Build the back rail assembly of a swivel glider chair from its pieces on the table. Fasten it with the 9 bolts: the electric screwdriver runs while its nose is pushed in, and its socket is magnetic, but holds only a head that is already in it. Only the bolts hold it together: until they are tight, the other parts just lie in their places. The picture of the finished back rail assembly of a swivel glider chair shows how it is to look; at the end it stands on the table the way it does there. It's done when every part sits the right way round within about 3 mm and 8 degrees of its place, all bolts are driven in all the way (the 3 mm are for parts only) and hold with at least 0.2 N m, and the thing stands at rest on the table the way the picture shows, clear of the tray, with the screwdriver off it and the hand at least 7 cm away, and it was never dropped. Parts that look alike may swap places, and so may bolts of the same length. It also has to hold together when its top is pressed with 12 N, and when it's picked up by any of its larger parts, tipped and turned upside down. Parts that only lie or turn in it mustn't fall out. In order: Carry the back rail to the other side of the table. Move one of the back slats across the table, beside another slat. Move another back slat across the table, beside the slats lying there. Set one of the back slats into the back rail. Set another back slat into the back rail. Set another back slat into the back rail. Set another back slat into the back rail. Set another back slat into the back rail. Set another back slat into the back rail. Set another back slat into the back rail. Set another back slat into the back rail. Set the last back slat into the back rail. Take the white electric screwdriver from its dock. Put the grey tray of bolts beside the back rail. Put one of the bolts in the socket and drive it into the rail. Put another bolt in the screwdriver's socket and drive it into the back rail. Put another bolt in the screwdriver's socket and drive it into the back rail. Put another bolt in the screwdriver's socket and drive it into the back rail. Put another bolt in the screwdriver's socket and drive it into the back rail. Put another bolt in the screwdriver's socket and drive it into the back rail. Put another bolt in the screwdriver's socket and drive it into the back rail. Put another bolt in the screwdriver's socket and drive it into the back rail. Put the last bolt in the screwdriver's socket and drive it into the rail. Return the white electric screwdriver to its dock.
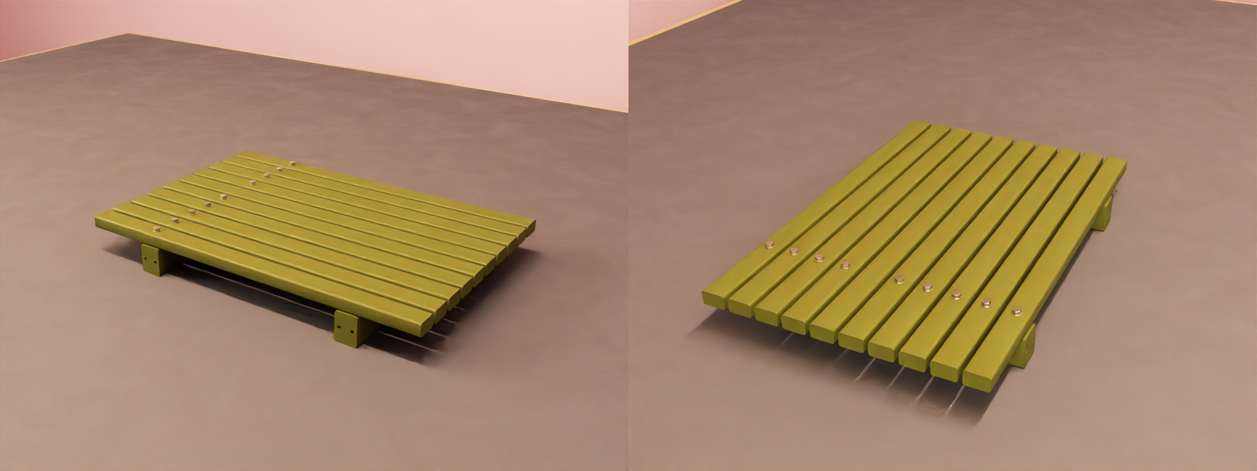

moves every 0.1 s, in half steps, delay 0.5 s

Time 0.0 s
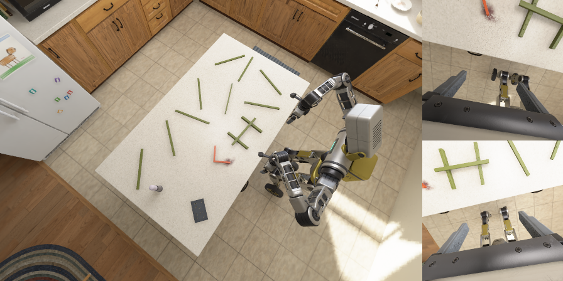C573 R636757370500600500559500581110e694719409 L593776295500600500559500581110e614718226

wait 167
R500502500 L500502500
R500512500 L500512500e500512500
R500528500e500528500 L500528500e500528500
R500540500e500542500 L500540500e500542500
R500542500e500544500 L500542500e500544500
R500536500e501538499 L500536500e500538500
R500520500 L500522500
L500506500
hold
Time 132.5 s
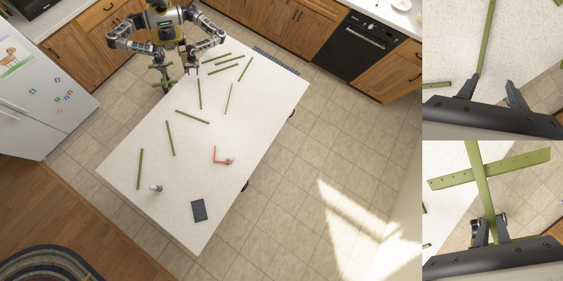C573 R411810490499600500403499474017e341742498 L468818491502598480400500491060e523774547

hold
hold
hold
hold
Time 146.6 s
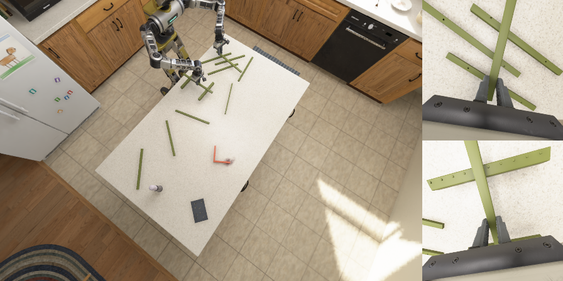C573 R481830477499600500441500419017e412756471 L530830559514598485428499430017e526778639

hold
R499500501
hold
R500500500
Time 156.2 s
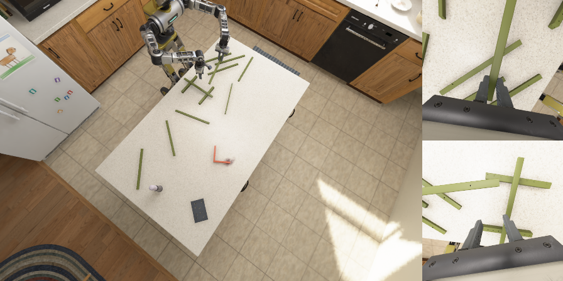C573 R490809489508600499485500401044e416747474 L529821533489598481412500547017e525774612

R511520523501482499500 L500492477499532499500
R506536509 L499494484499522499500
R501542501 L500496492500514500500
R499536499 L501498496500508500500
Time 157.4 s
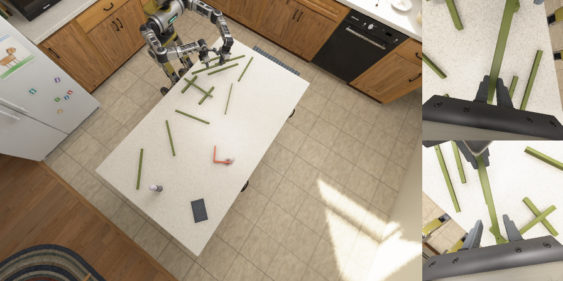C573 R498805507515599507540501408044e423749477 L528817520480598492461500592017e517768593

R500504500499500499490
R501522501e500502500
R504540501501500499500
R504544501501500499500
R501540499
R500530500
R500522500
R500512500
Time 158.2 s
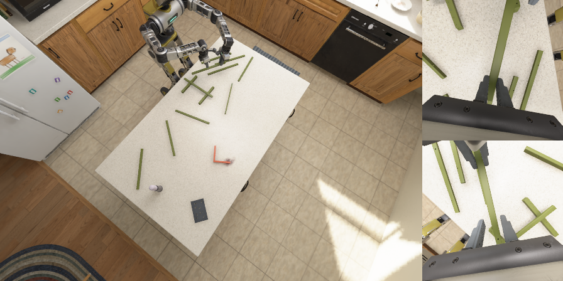C573 R498808507516599507540500408034e423750477 L528817520480598492460500592017e517769593

hold
hold
R500500500500500500466
hold
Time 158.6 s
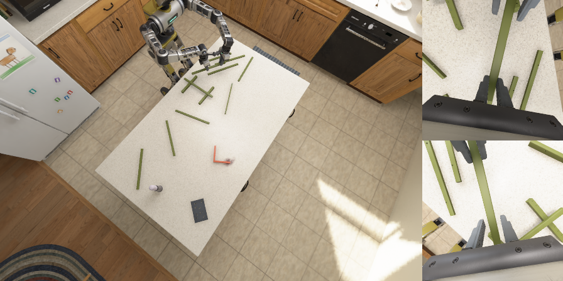C573 R499815507516598507540500408034e423753477 L528817520480598492460500592017e517769593

hold
R500500500
L499500501501502501500
hold
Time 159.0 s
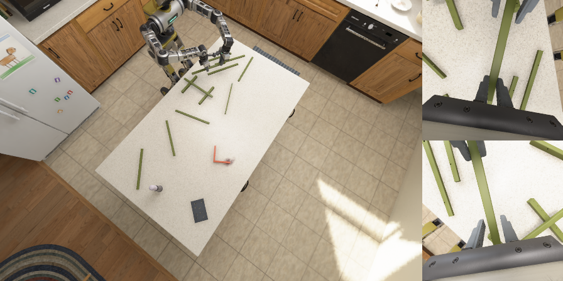C573 R499817507516598507540500408034e423754477 L528817520480598492460500592017e517769593

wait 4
L500500500500500500527
hold
hold
hold
L510492504
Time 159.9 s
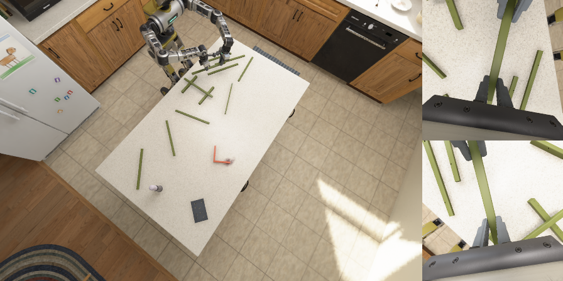C573 R499817507516598507540501408017e423754477 L528817520480598492460500592017e517769593

L531480512
L549472519
L555472522
L551476521
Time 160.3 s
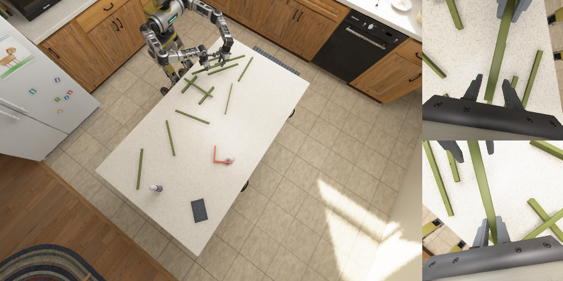C573 R499817507516598507540500408017e423754477 L528817520480598492460500592044e517769593

L539478518
L527486513500500500500
hold
L503498500
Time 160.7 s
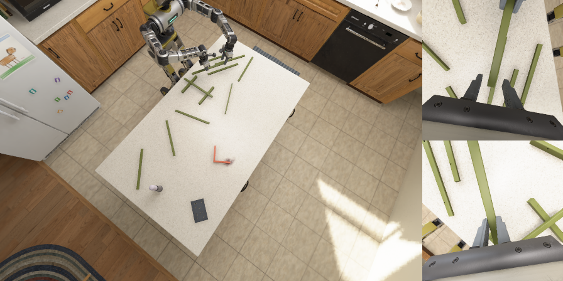C573 R499817507516598507540500408017e423754477 L536812523480598492460500592044e518766593

hold
L500500500
hold
hold
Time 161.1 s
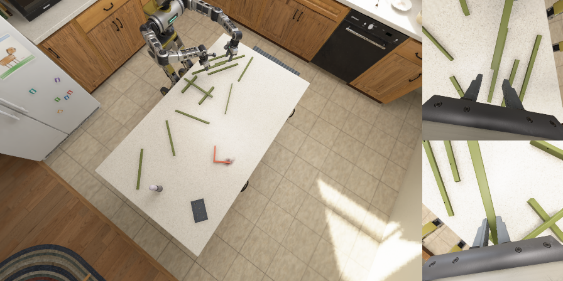C573 R499817507516598507540500408017e423754477 L544808526480598491460500592044e517763592

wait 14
L500500500500500500516
R489502486504514501500 L504518507503500494500
R471506464511532503500 L510542519507500485500
R457510447518546505500e441508471 L515560524510498476500
R449512438523554503500 L514566523512498475500
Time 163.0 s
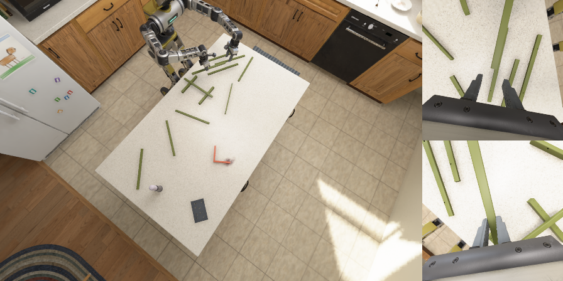C573 R499817507516598507540500408017e423754477 L544808526480598491460500592044e517763592

R447512434524556502500 L510562519507500482500
R451510433524558499500 L504554513503500492500
R454508433523558498500 L503540506
R454508433523558495500 L501530501
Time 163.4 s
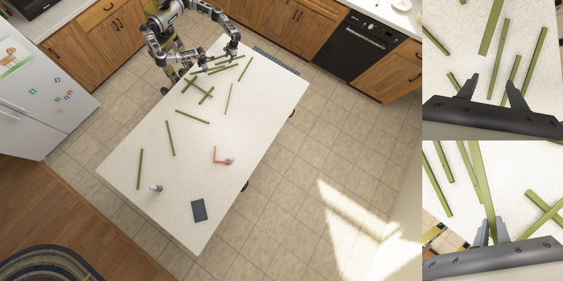C573 R493818500516598511519508402017e416755473 L546816530490599496460500592060e519766596

R460514439521556493500e424510493 L500518500
R465518447519550490500 L500508500
R475526463511534492500
R485534479506516497500
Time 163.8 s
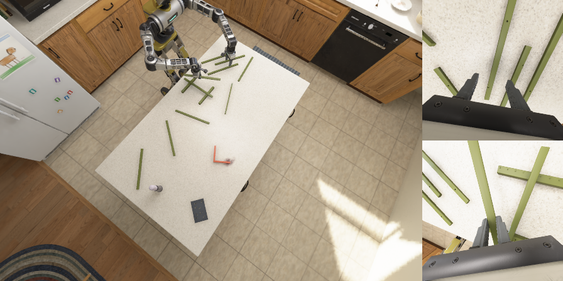C573 R483821485523595520476526406017e398759468 L547828533499600500459500591060e520771599

R492536491
R497530497500502500500
R499518499
hold
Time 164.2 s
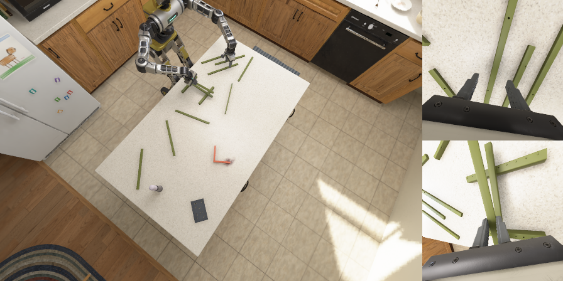C573 R475824475536591522448539424017e386761467 L547831533499600500459500591060e520772599

hold
hold
hold
hold
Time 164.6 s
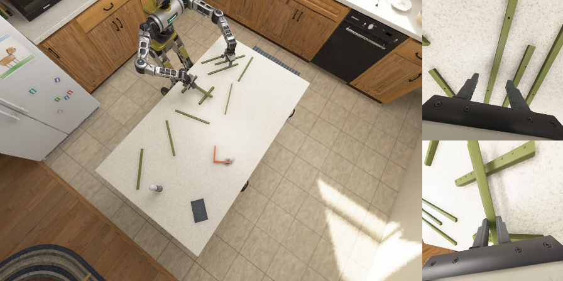C573 R474831473537590522445541427017e384764467 L547831532499600500459500591060e520772599

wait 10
R500504500
R497510500
R496514501
R497514503
R500512503
R500512503
R501514501
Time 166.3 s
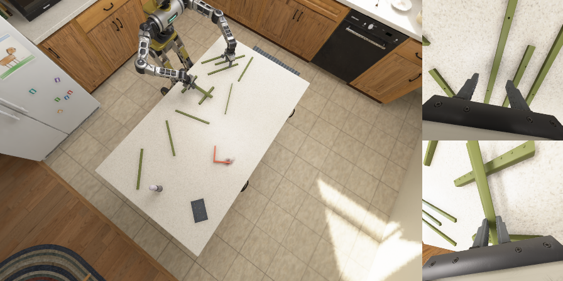C573 R474831473537590522445541427017e384764467 L547830532499600500459500591060e520772599

R501512501
R500506500
hold
hold
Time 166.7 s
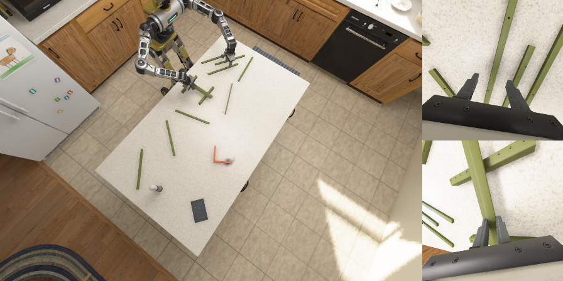C573 R473834473537590522445541427017e384766467 L547830532499600500459500591060e520772599

hold
hold
hold
hold
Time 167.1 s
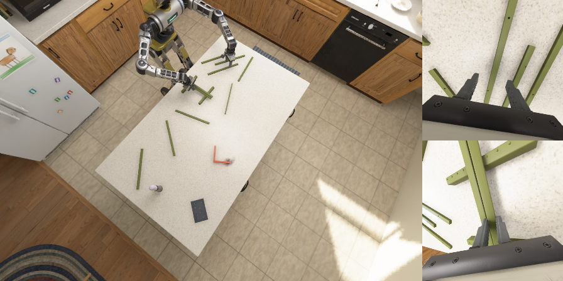C573 R473837473537590522445540427017e384767467 L547831532499600500459500591060e520772599

hold
hold
hold
hold
hold
hold
hold
R500498497
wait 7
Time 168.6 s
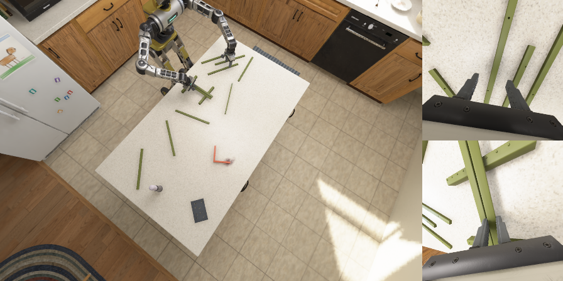C573 R473837473537590522445540427017e384766467 L547830532499600500459500591060e520772599

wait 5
R500500500500500500515
R500500500500500500510
hold
hold
hold
hold
R500500500500500500533
R494486497497500500500
R487466496
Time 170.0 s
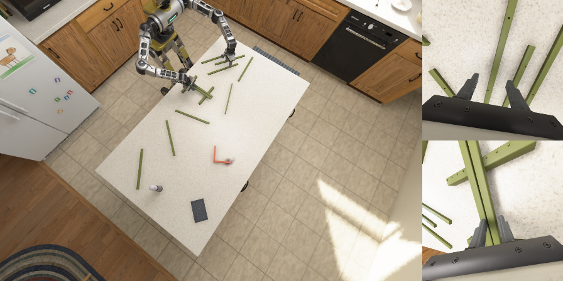C573 R473837473537590522445541427027e384766467 L547830532499600500459500591060e520772599

R484460501483500503500
R484468507465502504500
R489474511457504505500
R489476511460504505500
R491480511467504504500
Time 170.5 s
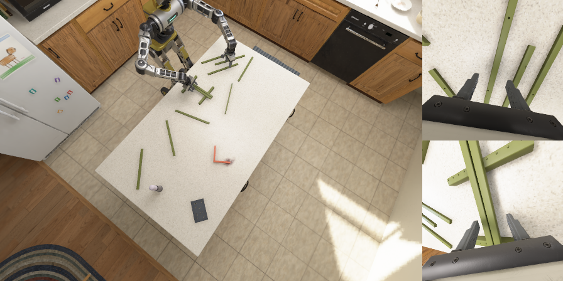C573 R473834472537590521445540426060e383766467 L547831532499600500459500591060e520772599

R494484508472504502500
R497488506479502501500
R497490506484502501500e513488499
R499494504
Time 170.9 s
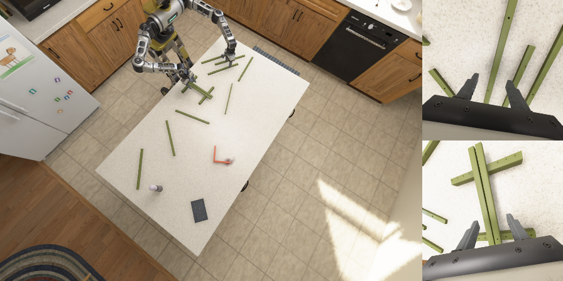C573 R469827474535594497443519420060e380761467 L547830533499600500459500591060e520772599

R500498500496500501500
hold
R500500500
hold
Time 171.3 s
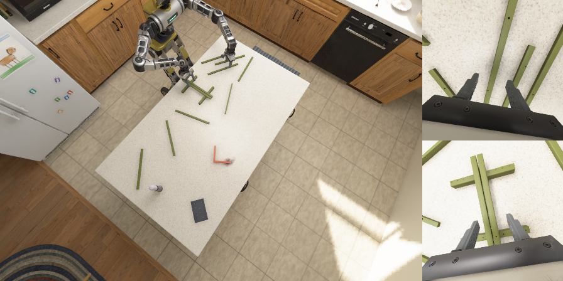C573 R468824476534592478441502419060e382760467 L547830532499600500459500591060e520772599

hold
hold
hold
hold
hold
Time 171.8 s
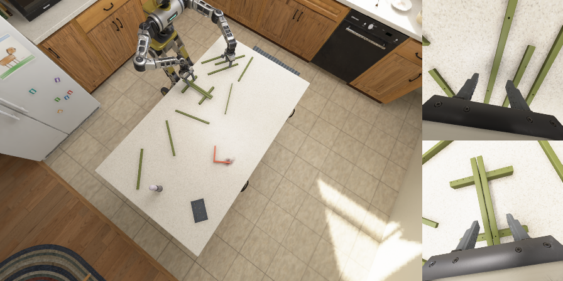C573 R468823476533591475441499419060e383758467 L547831532499600500459500591060e520771599

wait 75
L500512503500500500476
L501532507
L503546509501500499500
L503546509
L500540506
L501532501
L501520499
L500508500
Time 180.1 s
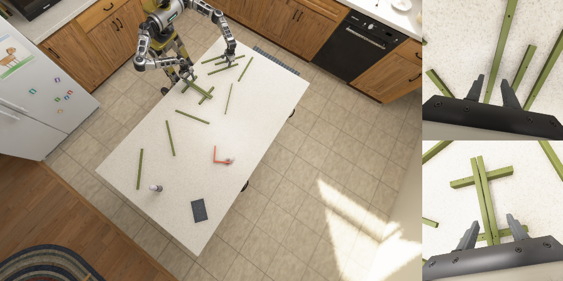C573 R468823476533591475441499419060e383758467 L547835533499600500459500591036e519774599

hold
hold
L500500500500500500464
hold
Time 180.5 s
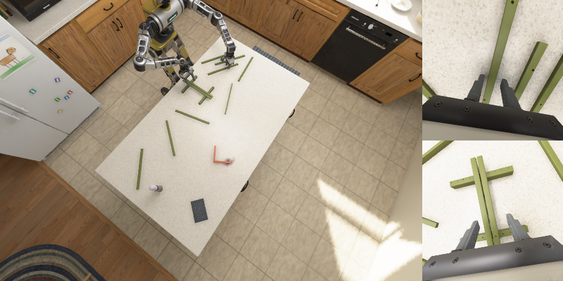C573 R468823476533591475441499419060e383758467 L548843534499600500459499591036e518777599

hold
hold
hold
hold
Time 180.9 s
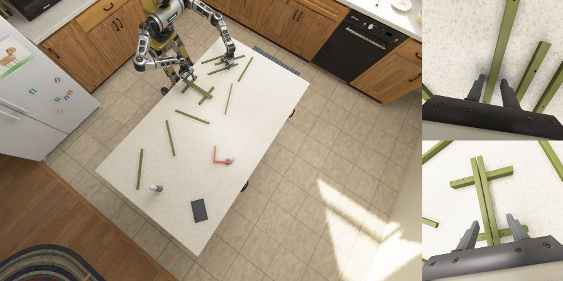C573 R468823476533591475441499419060e383758467 L548844534499600500459500591036e518778599

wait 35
L500494500
L499466499
R503498503506500500484 L497438497496502501500
R511494511523498498500 L490430493486502503500
R522488520538498496500 L483438488476502504500
R532482525551498495500 L472452483460502508500e523500570
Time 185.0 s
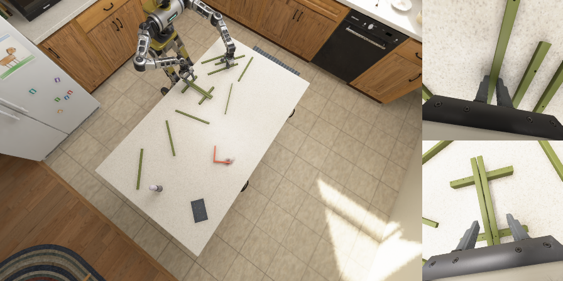C573 R468823476533591475441499419060e383758467 L548844534499600500459499591017e518778599

R538478530560498492500 L465464478447502512500
R539476532562498492500 L461470480443504513500
R539476535564496494500 L459472478442504512500
R539470535564496494500 L458474477442504512500
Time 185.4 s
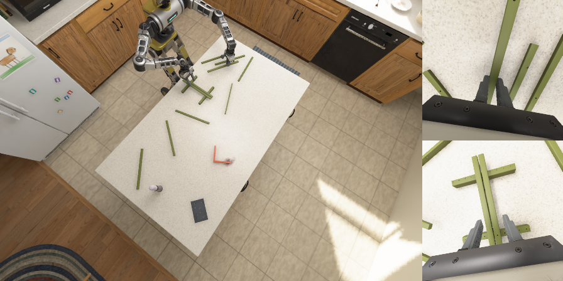C573 R470823478534593486441509420044e383758467 L546831533499600493460506592017e522774606

R538468533562496495500 L456478478442504512500
R536468532562496495500 L456478481440502510500e482546565
R535470530562496495500 L458476482440502510500
R534468529562496495500 L459472484442502509500
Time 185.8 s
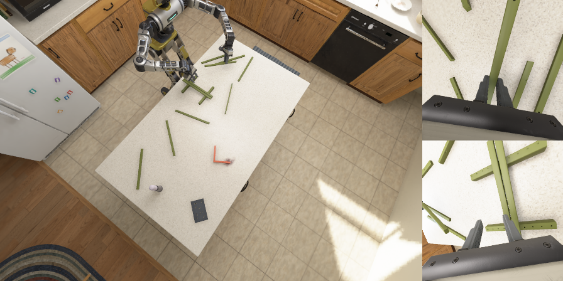C573 R477818483537590522443541429044e385760467 L539824529492592461461533586017e524777620

R536464529562494495500e555556519 L461472485443502510500
R536464529562494495500e560570528 L463474488448502509500
R535466533559494498500e557572536 L468476490453500506500
R529472539545494498500 L475478491460500505500
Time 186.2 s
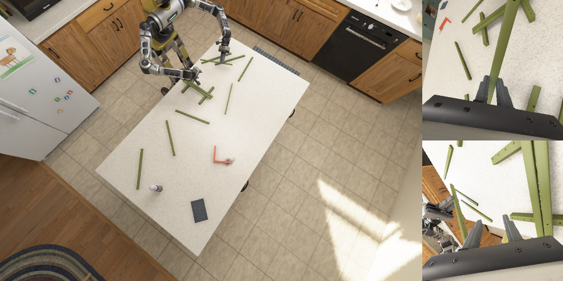C573 R485812490539568562447571454044e393766468 L530818525485565426459564565017e522787635

R523482544530496499500e528542526 L480484494469500505500
R518490547514498500500e510538521 L485490496476500504500
R512498550 L489492497483500503500
R509498541e497520508
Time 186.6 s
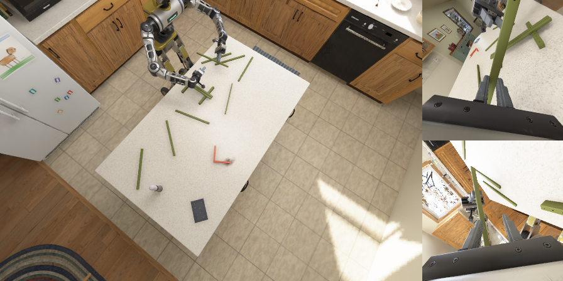C573 R493804496537531588451586490044e405779472 L522812522480528406454582534017e514800643

R507500527
R504500513
hold
hold
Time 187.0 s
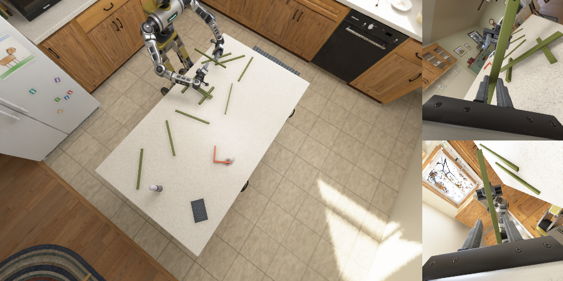C573 R498800506534508594451587510044e412789478 L517809520480503402451586513017e504812642

hold
hold
hold
hold
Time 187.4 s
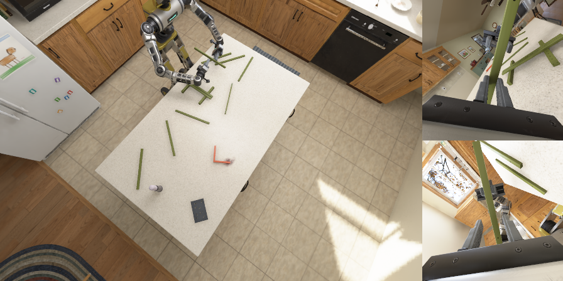C573 R500799512534508594451587510044e411792479 L517808520480500402451587510017e502814641

hold
R501500507500500500490
R508502526
R514504540
R514502540
R511502534
R507502527
R505500520
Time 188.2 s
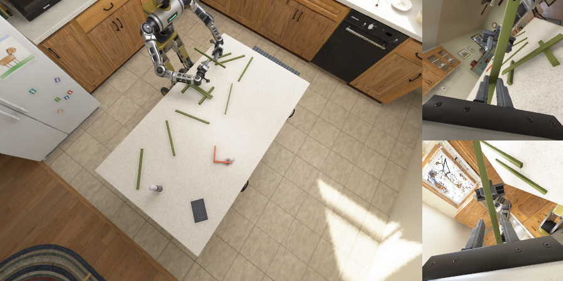C573 R500800513534508594451587510034e411792479 L517808520480500402451587510017e502814641

hold
hold
R500500500500502500466
hold
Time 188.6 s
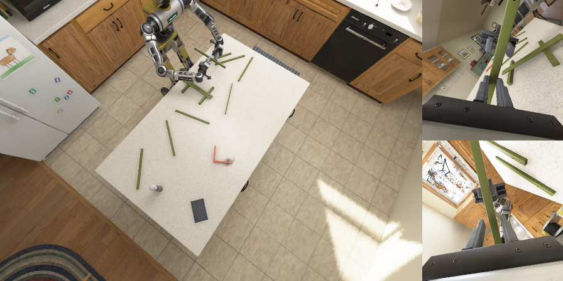C573 R503800522534508594451587510034e413794481 L517808520480500402451587510017e502814641

R499500499500500500500
hold
hold
hold
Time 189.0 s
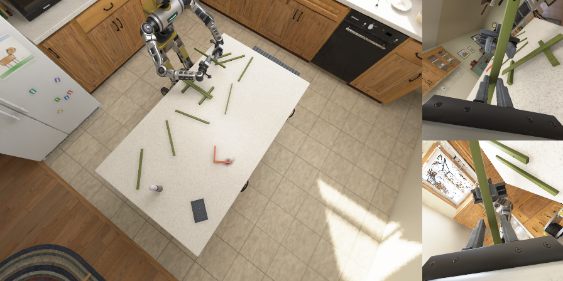C573 R503800523534508594451587510033e413795481 L517808520480500402451587510017e502814641

R500500500
hold
hold
hold
L500500500500500500527
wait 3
L501500510
L505500531
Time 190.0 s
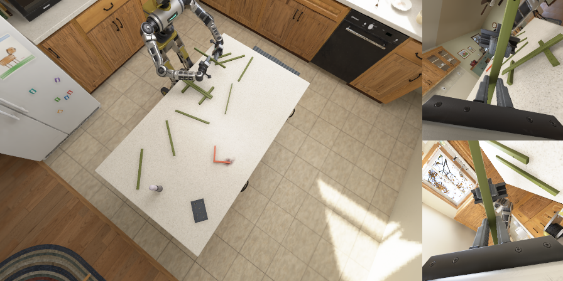C573 R503800523535508593451587511017e413795481 L517808520480500402451587510017e502814641

L511500551
L512500561
L509498558e489492549
L508498548
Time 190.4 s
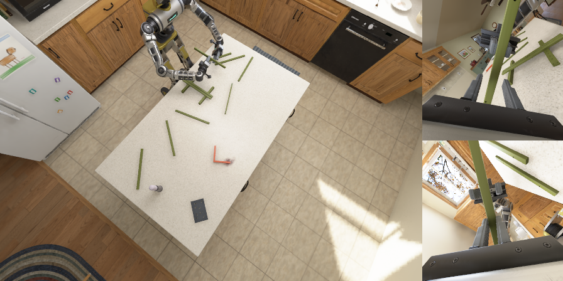C573 R503800523535508593451586510017e413795481 L517808520480500402451587510044e502814641

L507498533
L504500516
hold
hold
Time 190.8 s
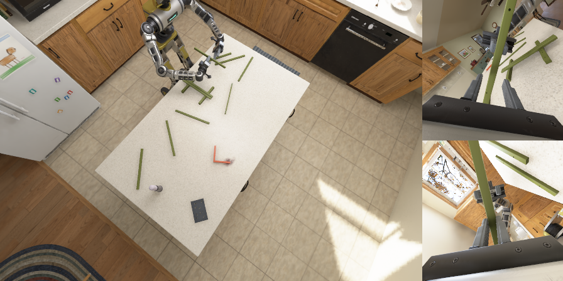C573 R503800523535508593451586510017e413795481 L519808531480500402451587510044e499813652

hold
hold
hold
hold
